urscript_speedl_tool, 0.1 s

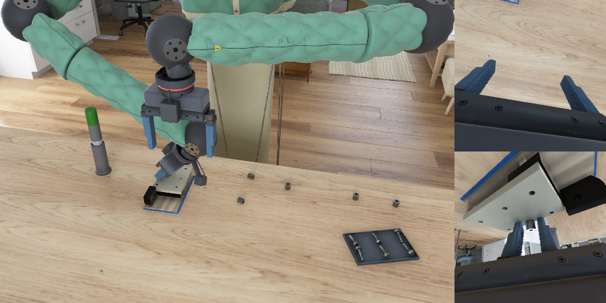R -179 671 902, -53 76 36, -56 0 -83, 25. L -92 428 663, 0 100 0, 97 0 -25, 110. Base. Camera 721, 0 55 83, 100 0 0

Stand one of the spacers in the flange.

speedl(in_tool([-0.017, 0.002, -0.025, 0.00, 0.00, 0.00]), a=5) # right
rq_move(198) # right
speedl(in_tool([0.000, 0.000, 0.000, 0.00, 0.00, 0.00]), a=5) # left
rq_move(0) # left
set_base([0.000, 0.000, 0.00])
